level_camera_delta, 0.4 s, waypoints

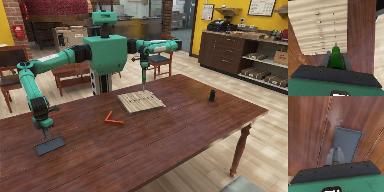R -547 699 872, 1 100 0, 88 0 -48, 12. L 5 556 1486, 0 100 0, -17 0 98, 37. Base. Camera 747, 0 45 89, 100 -1 0

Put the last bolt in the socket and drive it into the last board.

R498501499500500500500 L500501501501500499463 B500500500
